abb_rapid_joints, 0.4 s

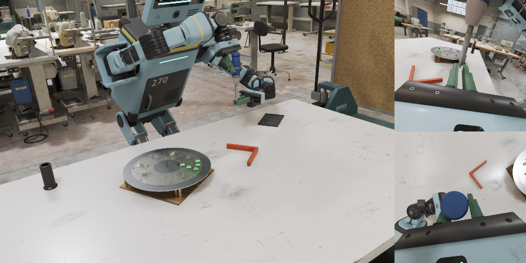R joints 140 6 -84 93 -101 96 -93, 521 50 302, 50 0 -87, 0 -100 0, 34. L joints 72 39 -49 95 -42 51 -80, 519 57 156, -1 -100 0, -100 1 0, 11. Torso joints 354. Base. Camera 1489 -1026 645, -69 60 -39, 67 74 -6
T_ROB_R: MoveAbsJ [139.8,5.6,-83.8,93.3,-100.5,95.7,-93.2], vmax, fine, tool0;
T_ROB_R: g_MoveTo 34.0;
T_ROB_L: MoveAbsJ [72.4,39.0,-49.0,94.8,-41.5,50.8,-80.2], vmax, fine, tool0;
T_ROB_L: g_MoveTo 10.7;
Set_torso [354.1];
Set_base [0.0,0.0,0.0];

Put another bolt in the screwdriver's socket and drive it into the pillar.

T_ROB_R: MoveAbsJ [140.7,8.2,-82.8,95.3,-99.5,96.7,-93.9], vmax, fine, tool0;
T_ROB_R: g_MoveTo 0.0;
T_ROB_L: MoveAbsJ [77.8,44.4,-54.4,96.6,-48.8,51.7,-73.1], vmax, fine, tool0;
Set_base [-0.1,0.0,0.0];
